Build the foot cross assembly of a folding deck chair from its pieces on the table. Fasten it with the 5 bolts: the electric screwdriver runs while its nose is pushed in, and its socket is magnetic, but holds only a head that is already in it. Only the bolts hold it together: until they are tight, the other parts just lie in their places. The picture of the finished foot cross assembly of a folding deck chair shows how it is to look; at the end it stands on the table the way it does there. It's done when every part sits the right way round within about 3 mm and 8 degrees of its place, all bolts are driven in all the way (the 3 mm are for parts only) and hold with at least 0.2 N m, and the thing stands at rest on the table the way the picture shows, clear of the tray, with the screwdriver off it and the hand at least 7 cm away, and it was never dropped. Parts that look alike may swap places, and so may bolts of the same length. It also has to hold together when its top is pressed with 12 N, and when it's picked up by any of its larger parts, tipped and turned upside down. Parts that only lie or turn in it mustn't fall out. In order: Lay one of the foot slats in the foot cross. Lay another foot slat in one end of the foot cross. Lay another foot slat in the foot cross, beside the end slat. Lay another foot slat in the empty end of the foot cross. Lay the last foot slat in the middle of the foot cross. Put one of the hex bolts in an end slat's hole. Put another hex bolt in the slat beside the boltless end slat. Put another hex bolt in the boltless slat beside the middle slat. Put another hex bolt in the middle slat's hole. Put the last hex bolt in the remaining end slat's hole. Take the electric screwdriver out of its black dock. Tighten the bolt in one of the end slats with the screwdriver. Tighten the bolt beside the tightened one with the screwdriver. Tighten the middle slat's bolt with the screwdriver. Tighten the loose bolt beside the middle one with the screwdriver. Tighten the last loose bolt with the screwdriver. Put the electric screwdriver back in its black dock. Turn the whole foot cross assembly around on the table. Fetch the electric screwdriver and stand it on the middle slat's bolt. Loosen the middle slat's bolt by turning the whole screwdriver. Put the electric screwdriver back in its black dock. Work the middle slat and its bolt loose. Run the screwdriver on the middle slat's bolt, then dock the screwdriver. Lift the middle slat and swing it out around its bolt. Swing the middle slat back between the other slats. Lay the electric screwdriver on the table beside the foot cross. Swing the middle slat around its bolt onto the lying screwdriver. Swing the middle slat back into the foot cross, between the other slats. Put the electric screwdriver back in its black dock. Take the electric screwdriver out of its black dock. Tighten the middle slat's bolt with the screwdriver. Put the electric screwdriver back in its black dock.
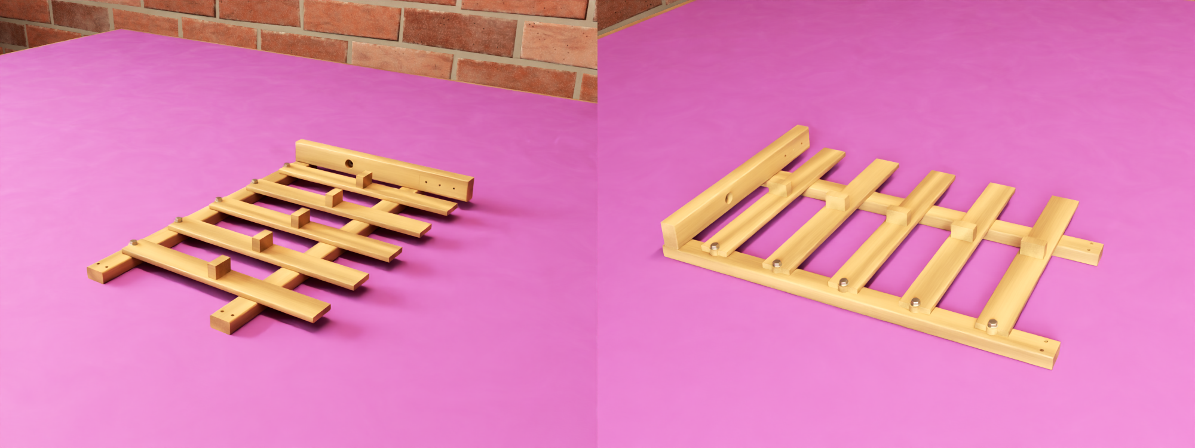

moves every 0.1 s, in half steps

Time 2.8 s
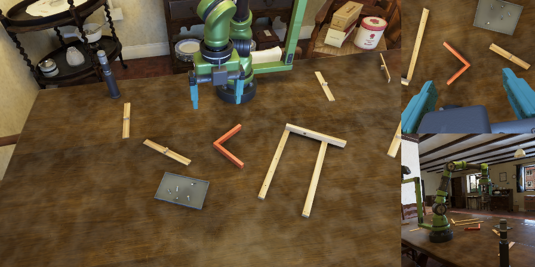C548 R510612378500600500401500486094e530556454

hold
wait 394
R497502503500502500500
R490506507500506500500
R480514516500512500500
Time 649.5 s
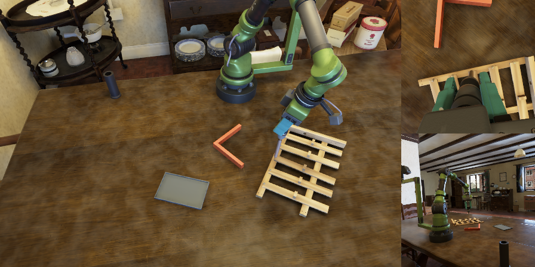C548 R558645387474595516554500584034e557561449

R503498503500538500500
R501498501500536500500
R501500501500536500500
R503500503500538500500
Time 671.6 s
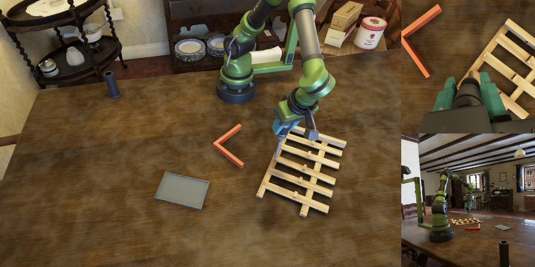C548 R559647388490595529595501532034e559564444

R499502501500480500500
R500502500500488500500
R500504500
hold
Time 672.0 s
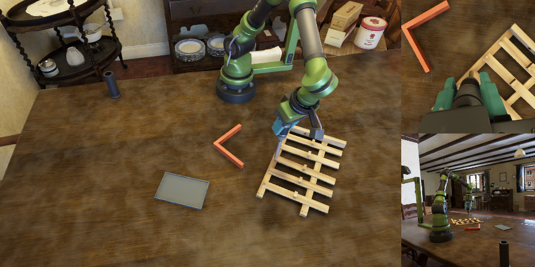C548 R559647388486595528590501544034e559564444

hold
hold
hold
hold
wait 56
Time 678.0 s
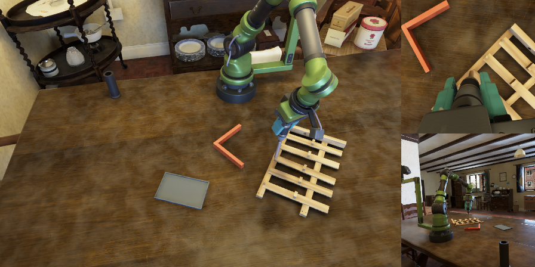C548 R559647388486595528590500544034e559564444

hold
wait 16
R500504500500488500500
R497504500500472500500
R496504498499446499500
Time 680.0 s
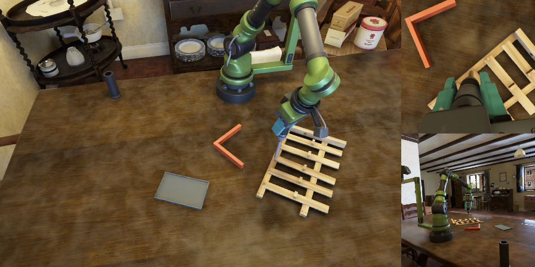C548 R558647388482595525582500557034e559564445

R494504497500418500500
R497504494500410500500
R497504494500420500500
R499504496500442500500
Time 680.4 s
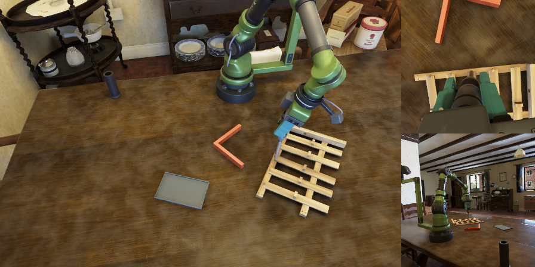C548 R558648387471595511535500594034e557561449

R500504497500464500500
R500504500500482500500
R500504500
R500504500
hold
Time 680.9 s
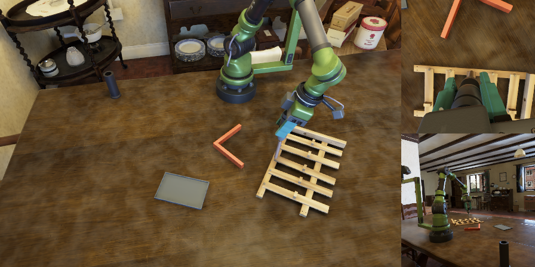C548 R558648387470595507524500597034e556560451

hold
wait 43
R500504500500496500500
R499504499500482500500
R500504497500464500500
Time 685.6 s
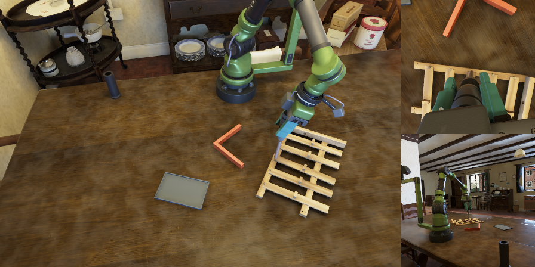C548 R558648386470595506519500598034e555560451

R500504494500440500500
R500502494500416500500
R502502493500400500500
R503502492500392500500
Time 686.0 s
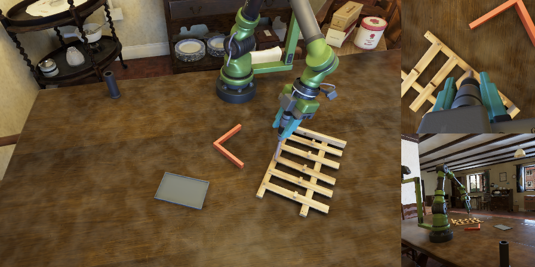C548 R558647385473595485452500587034e550557457

R504502493500390500500
R506504495500392500500
R507504496500396500500
R509502497500402500500
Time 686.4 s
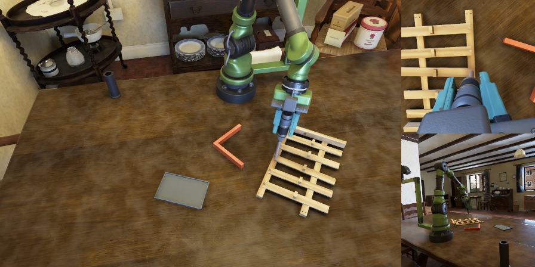C548 R559647384493595471403501526034e542554464

R508502500499408501500
R508504500499414501500
R507504502501416501500
R507502504501416501500
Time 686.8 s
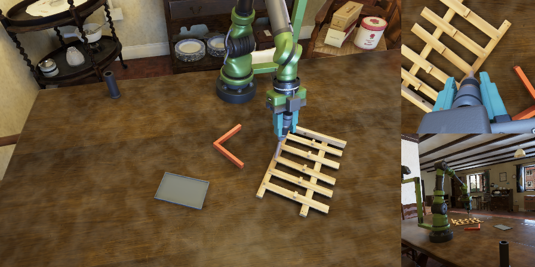C548 R561647384512595472408500462034e539553466

R505504506500416500500
R504504504500418500500
R504504504500418503500
R504506507500416503500
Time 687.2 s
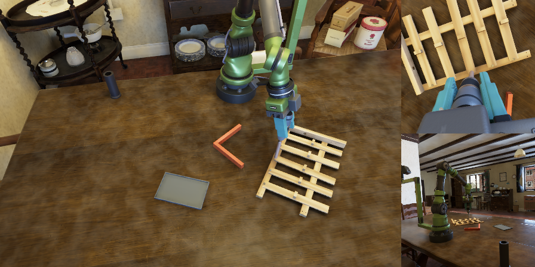C548 R562647385525595482441501419034e539554462

R503506506499420501500
R500504506500426500500
R500504506500436500500
R500504506499450501500
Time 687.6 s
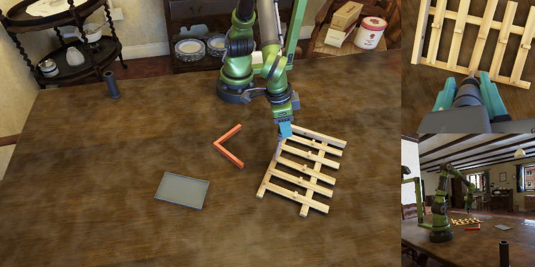C548 R562647386531595499497500400034e539556455

R500504503499466501500
R499504501500478500500
hold
hold
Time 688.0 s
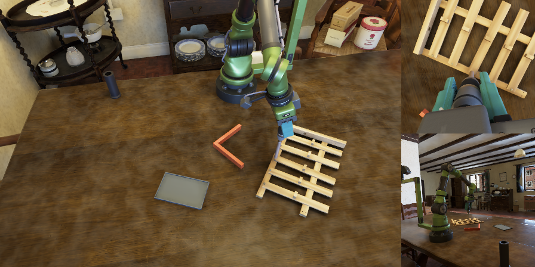C548 R562647386531595503510500401034e539556453

hold
hold
hold
hold
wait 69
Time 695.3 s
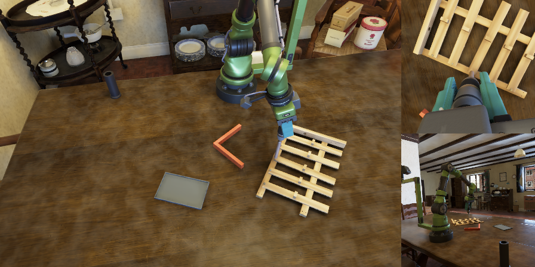C548 R562647386531595503510500401034e539556453

hold
hold
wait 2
R503504497501498504500
R510504493503498509500
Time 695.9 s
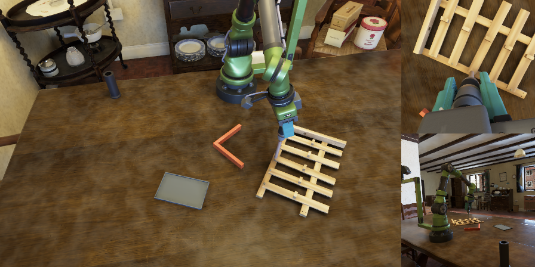C548 R563647386529596505511502401034e539557453

R520506487508500517500
R529508481512500524500
R533512480513500529500
R535514481513500529500
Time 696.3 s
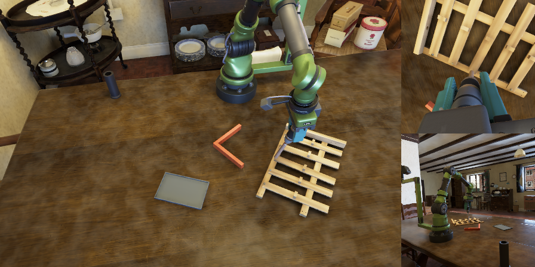C548 R569648383509598515509515402034e545560445

R535516481513500529500
R532518481512502527500
R523516487509502519500
R513510493504500510500
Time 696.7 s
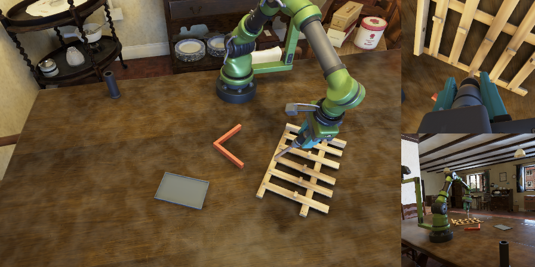C548 R575651379490596525505525403034e554568434

R507500499501500504500
R503492500500500500500
R497484503499500496500
R491478503496500493500
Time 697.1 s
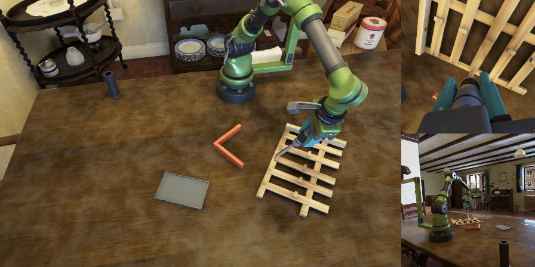C548 R575649380491597524505525403034e555568435

R483476508491500484500
R473478515487500474500
R467482517485500470500
R465486519485500470500
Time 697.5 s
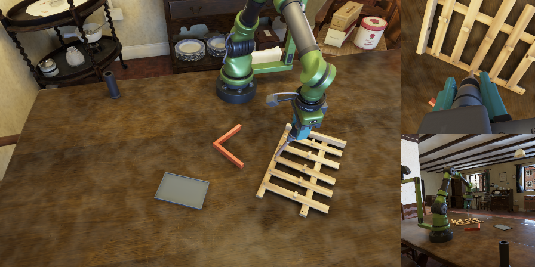C548 R569645383511598514509513401034e546561444

R467490517484500471500
R468494516484500471500
R476496512489500480500
R486498508493500490500
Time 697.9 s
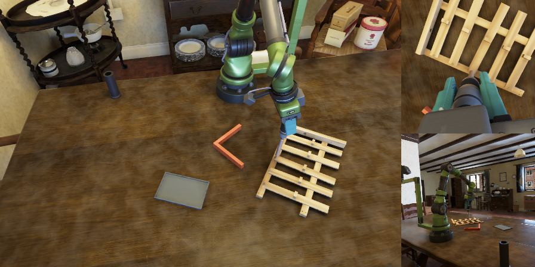C548 R563644386529596504510501401034e539556454

R493500504
hold
hold
hold
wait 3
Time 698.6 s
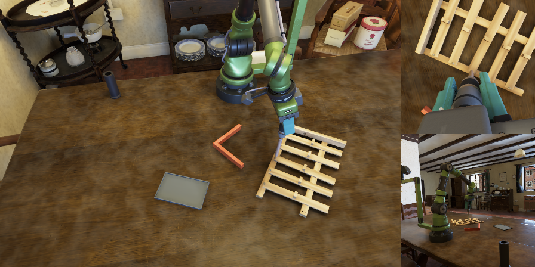C548 R562644386530595503510500401034e538556455

R500498500500500497500
hold
R500500500500500500500
hold
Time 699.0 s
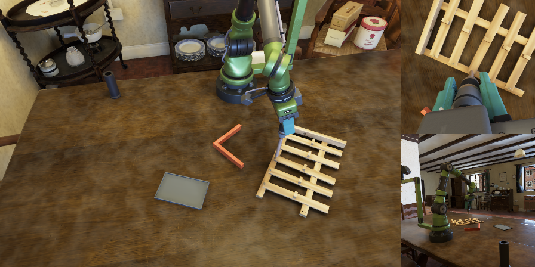C548 R562644386530595503510500401034e538556454

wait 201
R500498500
R500494500
R497486500
R490472501500504500500
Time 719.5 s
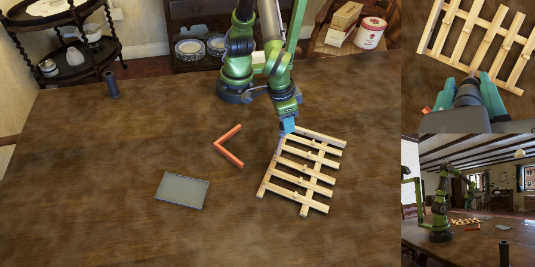C548 R562642386530595503510500401034e538556455

R483456502500508500500
R467454503500516500500
R450462505500526500500
R439474511500532500500
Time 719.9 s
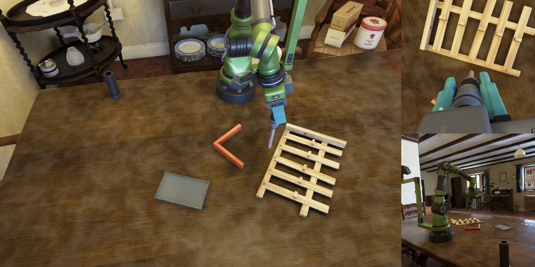C548 R553633387531595498494500400034e536554461

R432484515500534500500
R430490516500536500500
R429492517500538500500
R429492520500538500500
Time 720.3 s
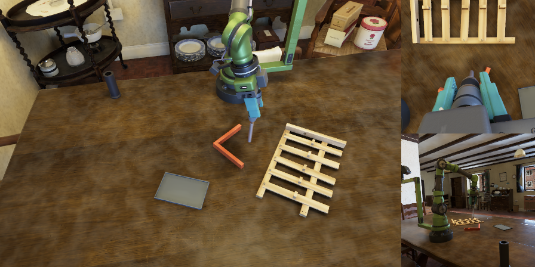C548 R537631391529595489467500406034e534553469

R429490520501538501500
R427490521501538501500
R424492524500536500500
R423494526500536500500
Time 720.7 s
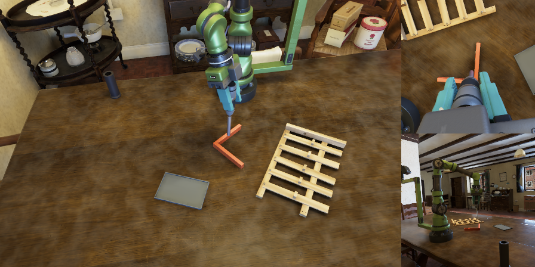C548 R521630396525595482441500419034e533552476

R423496526500538500500
R424494527500538500500
R424492530500538500500
R424492533501538501500
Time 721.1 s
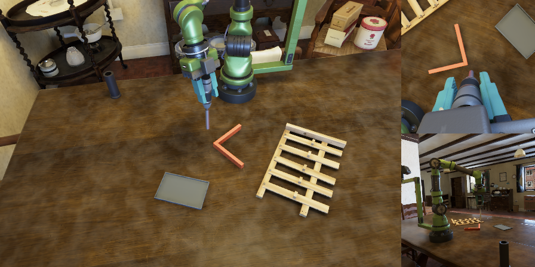C548 R504628403519595475420500440034e533552480

R424492536501536501500
R422492540500536500500
R424492541500538500500
R423490544500538500500
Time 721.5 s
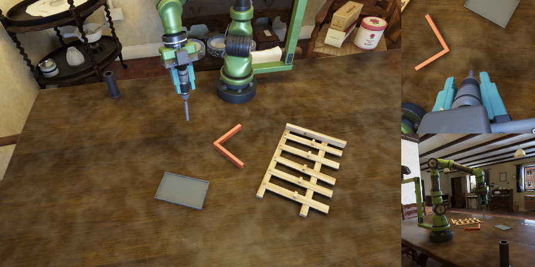C548 R487627412511595471406500465034e533552482

R422490545500538500500
R422494548500538500500
R419496551501536501500
R419494554501536501500
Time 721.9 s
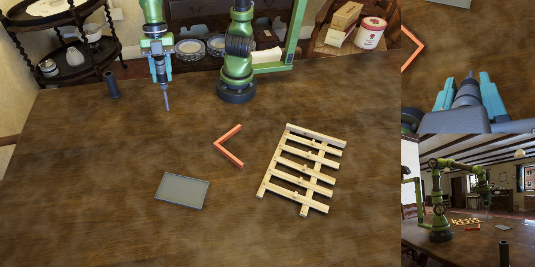C548 R469626423502595470400500493034e532552481

R423494558500538500500
R423494558500538500500
R422494557500538500500
R420492558500538500500
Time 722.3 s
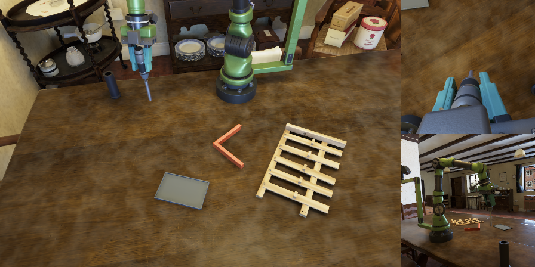C548 R451624436494595470403501523034e529553476

R420490561501538501500
R419490562501538501500
R417492564500538500500
R416494568500536500500
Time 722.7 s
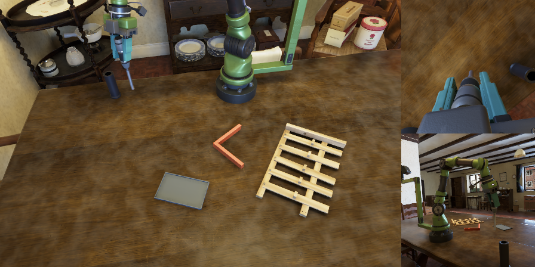C548 R433623450486595473413501550034e520555467

R415494571500536500500
R417496572501538501500e431530458
R420496572500536503500e425540452
R428494567500532503500e426546459
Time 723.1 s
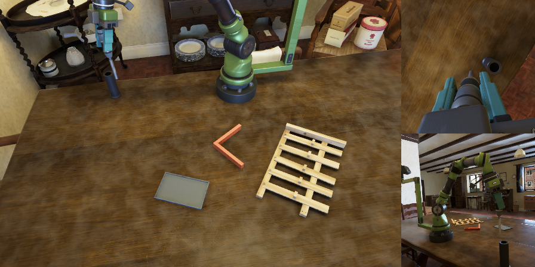C548 R415622466479595478430501572034e504562457

R440496559500528500500e432546474
R456508541500520500500e446540480
R471522524501514501500e462534480
R484536512e475528476
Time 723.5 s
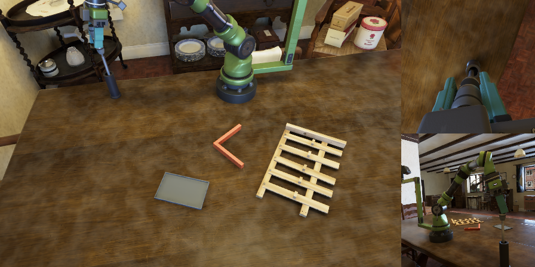C548 R406625474476595482441500581034e492571452

R493548504
R499554501
R500556500
R501554501
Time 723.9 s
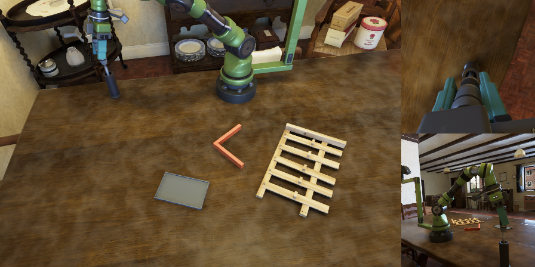C548 R406637474476595482441500581034e489574449

R501552501e489518485
R501546499
R501540499e489518485
R500530500
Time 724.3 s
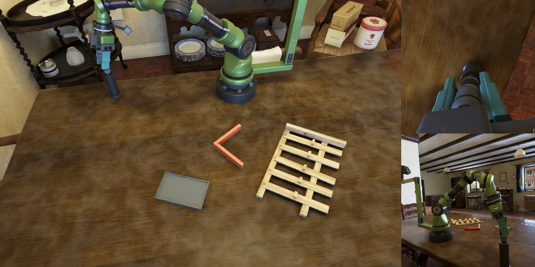C548 R406647474476595482441500581034e486578446

R500520500e491518487
R500510500
R500506500
hold
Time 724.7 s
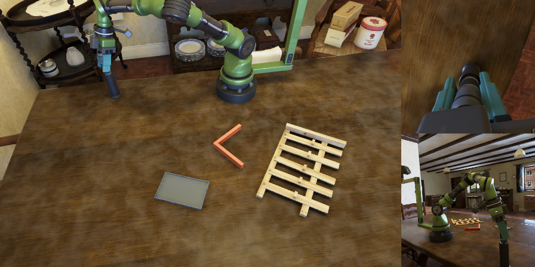C548 R406650474475595482441500581034e485581444

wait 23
R500502500499500499526
hold
hold
hold
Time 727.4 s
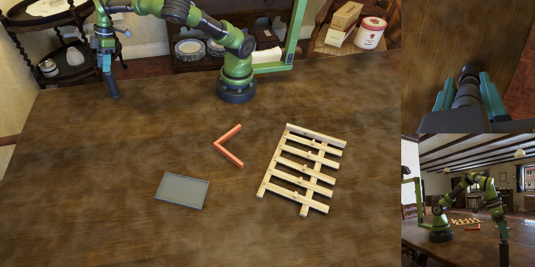C548 R406650474476595482441500581036e485581445

hold
R500500500
R500498500
R500492500
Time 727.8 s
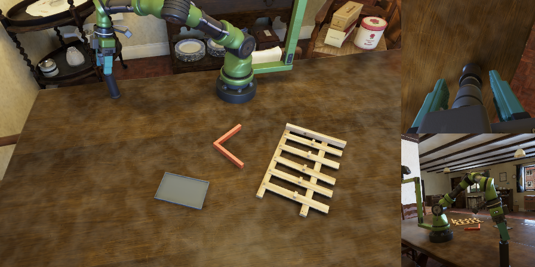C548 R406650474476595482441501581060e485581445

R500482500
R500468500
R499456501
R500448500
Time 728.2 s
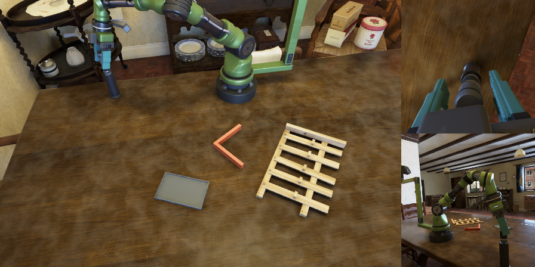C548 R406643474476595482441501581060e486579446

R500444500e511488506
R500448500
R500452500
R499464501
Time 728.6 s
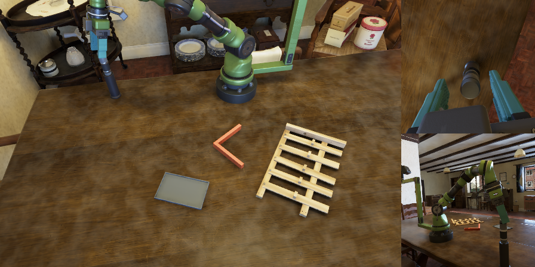C548 R406631474476595482441501581060e488576448

R499478501
R500490500
R500496500
hold
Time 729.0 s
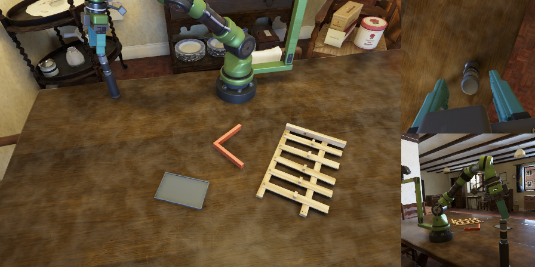C548 R406628474476595482441501581060e489575449

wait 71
R500498500
R500492500
R502486496
R506482486
